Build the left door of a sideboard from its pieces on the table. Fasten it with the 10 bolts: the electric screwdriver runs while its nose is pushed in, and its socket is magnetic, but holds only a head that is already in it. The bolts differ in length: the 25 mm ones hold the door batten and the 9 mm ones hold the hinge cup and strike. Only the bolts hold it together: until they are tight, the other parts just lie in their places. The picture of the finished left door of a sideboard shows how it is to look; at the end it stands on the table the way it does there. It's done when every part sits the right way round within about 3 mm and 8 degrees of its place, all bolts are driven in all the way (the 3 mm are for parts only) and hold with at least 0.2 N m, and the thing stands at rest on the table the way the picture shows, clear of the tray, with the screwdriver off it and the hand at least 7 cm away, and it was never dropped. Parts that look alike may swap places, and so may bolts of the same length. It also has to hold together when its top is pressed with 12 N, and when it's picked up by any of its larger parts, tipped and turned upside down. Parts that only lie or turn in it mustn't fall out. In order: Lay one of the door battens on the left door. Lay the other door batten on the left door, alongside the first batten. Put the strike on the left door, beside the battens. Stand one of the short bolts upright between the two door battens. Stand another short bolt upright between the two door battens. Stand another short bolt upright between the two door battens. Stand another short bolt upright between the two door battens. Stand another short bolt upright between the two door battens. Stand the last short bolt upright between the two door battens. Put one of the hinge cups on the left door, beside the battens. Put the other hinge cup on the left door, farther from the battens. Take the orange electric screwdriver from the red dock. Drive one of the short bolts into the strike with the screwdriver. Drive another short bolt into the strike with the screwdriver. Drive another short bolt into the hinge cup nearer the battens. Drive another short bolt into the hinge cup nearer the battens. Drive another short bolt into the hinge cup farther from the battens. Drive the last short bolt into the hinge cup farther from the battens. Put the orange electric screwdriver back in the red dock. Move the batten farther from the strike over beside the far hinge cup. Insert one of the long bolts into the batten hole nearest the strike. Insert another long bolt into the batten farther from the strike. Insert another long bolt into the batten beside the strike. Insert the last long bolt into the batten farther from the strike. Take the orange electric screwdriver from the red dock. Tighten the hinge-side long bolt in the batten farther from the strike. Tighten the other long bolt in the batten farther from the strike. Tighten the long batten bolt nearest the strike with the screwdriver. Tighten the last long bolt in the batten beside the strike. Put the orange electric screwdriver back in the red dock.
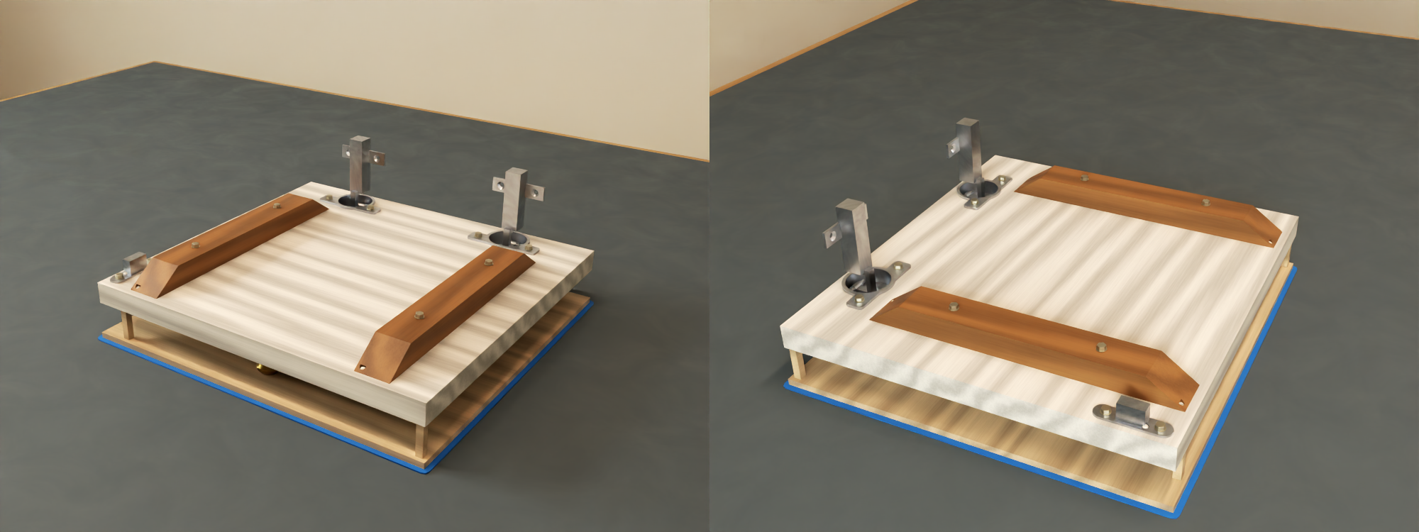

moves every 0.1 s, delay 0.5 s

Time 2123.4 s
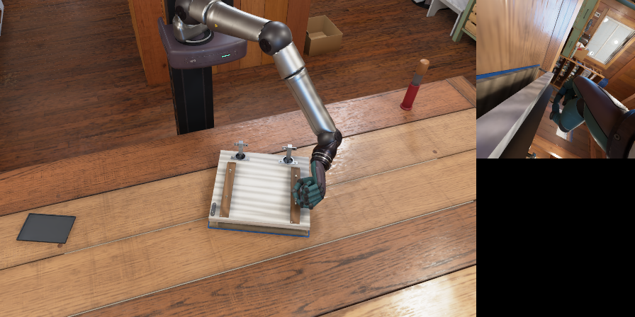C547 R546750440415529456547506412000t517540606i519553608m506544568r490542560l479540555e529666526

Rt501502499
hold
hold
hold
hold
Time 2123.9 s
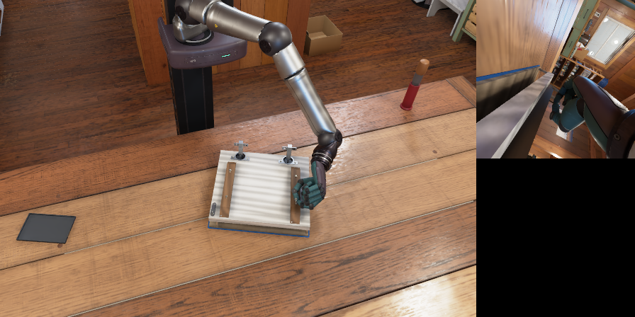C547 R546751440415529456547506412000t517540606i519553608m506544568r490542560l479540555e529666526

hold
hold
hold
hold
hold
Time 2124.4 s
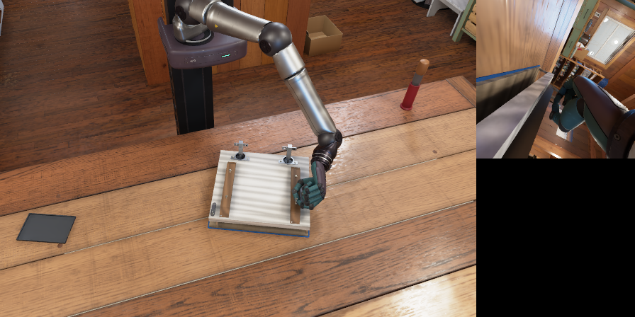C547 R546751440415529456547506412000t518540606i519553608m506544568r490542560l479540555e529666526

Rt500502499
hold
hold
hold
hold
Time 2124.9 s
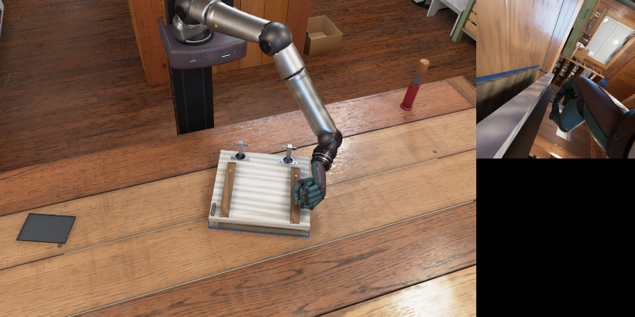C547 R546751440415529456547506412000t518540606i519553608m506544568r490542560l479540555e529666526

hold
hold
hold
hold
hold
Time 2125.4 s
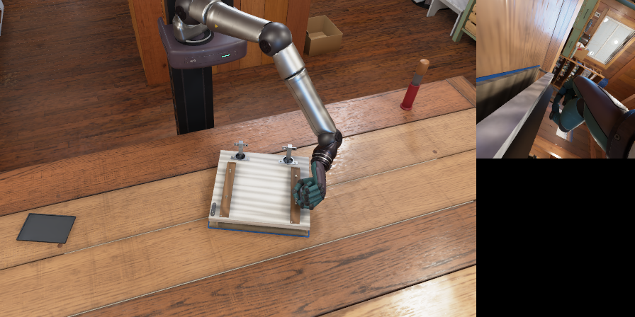C547 R546751440415529456547506412000t518540606i519553608m506544568r490542560l479540555e529666526

hold
hold
hold
hold
hold
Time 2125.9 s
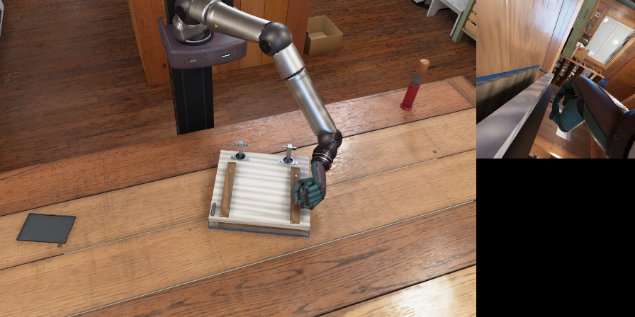C547 R546751440415529456547506412000t518540606i519553608m506544568r490542560l479540555e529666526

hold
hold
hold
hold
hold
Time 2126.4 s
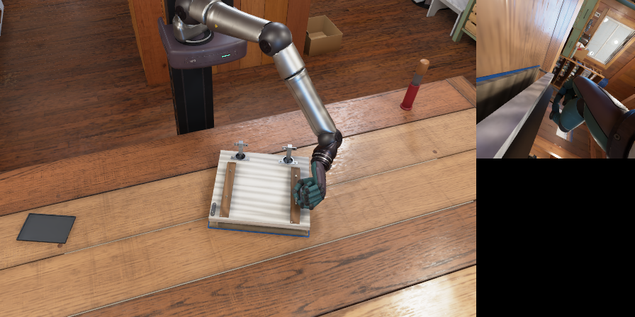C547 R546751440415529456547506412000t518540606i519553608m506544568r490542560l479540555e529666526

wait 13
R498498500e503501503
R498497500
hold
R499497501
hold
hold
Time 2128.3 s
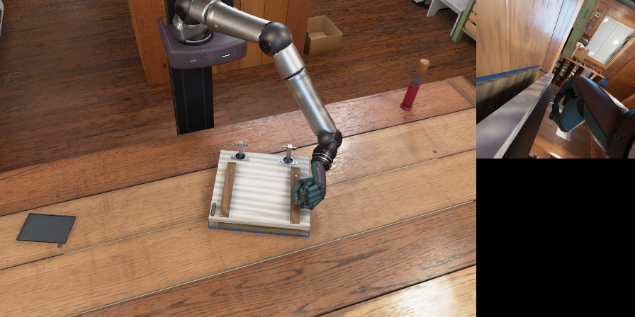C547 R546751440415529456547506412000t518540606i519553608m506544568r490542560l479540555e529666526

hold
hold
hold
hold
hold
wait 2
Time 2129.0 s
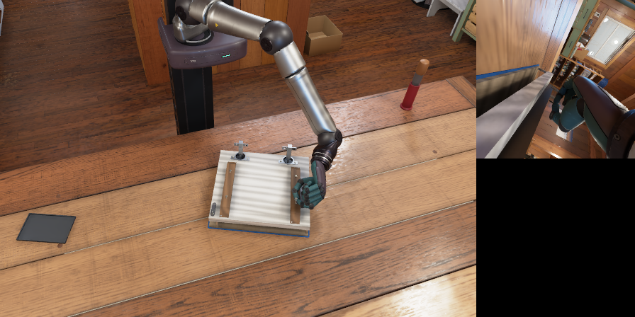C547 R546750440415529456547506412000t518540606i519553608m506544568r490542560l479540555e530666527

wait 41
R498500501
hold
R498501501
R498501501
R498501501
R499501501
hold
hold
hold
hold
R498498500
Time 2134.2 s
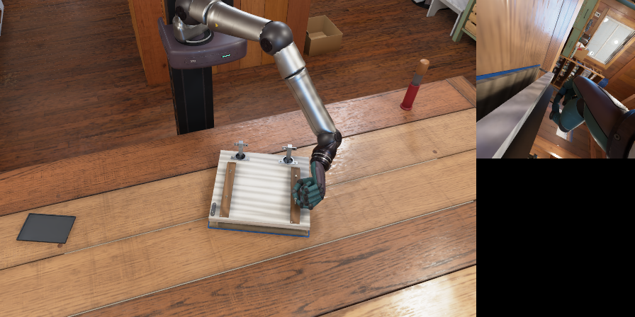C547 R546751440415529456547506412000t518540606i519553608m506544568r490542560l479540555e530666527

hold
R499498501
R499500501
hold
R499501501
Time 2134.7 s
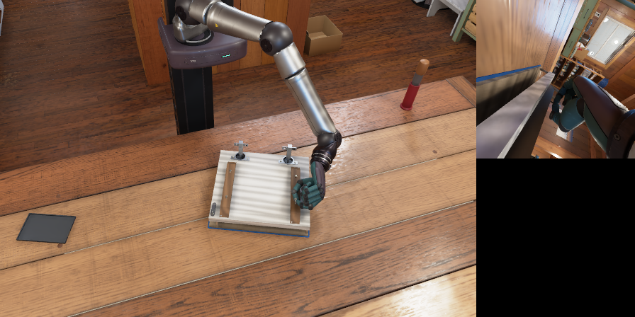C547 R546751440415529456547506412000t518541606i519553607m506544568r490542560l479540555e530666527

hold
R499499501
R499498501
R499498500
hold
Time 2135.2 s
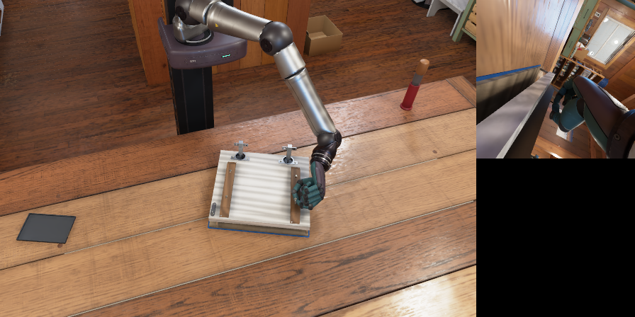C547 R546751440415529456547506412000t518541606i519553607m506544568r490542560l479540555e530667527

hold
R499500500
hold
hold
hold
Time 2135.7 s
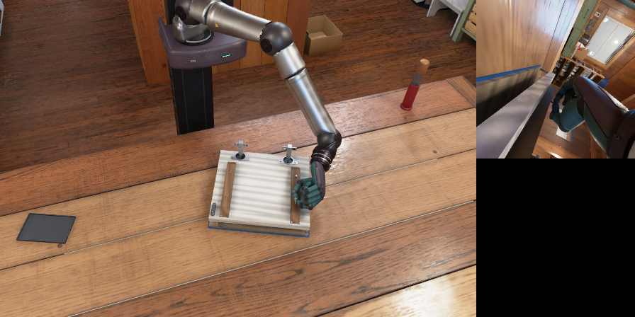C547 R546751440415529456547506412000t518541606i519552607m506544568r490542560l479540555e530667527

R499499501
hold
hold
hold
hold
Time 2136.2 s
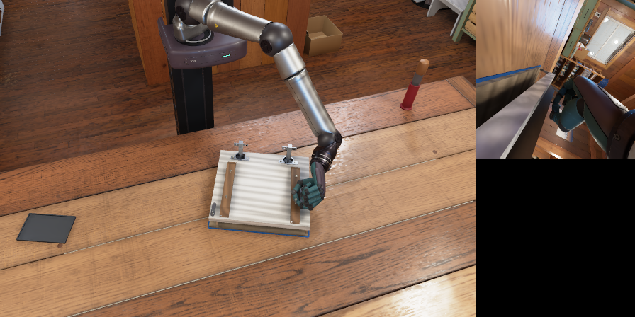C547 R546751440415529456547506412000t518541606i519552607m506544568r490542560l479540555e530667527

hold
Ri500499500
hold
hold
Rt500502499
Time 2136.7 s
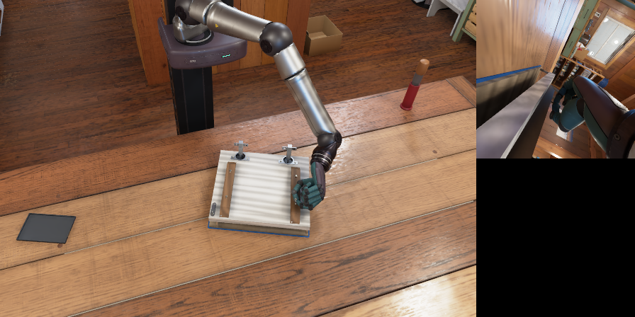C547 R546752440415529456547506412000t518541606i519552607m506544568r490542560l479540555e530667527

hold
hold
hold
hold
hold
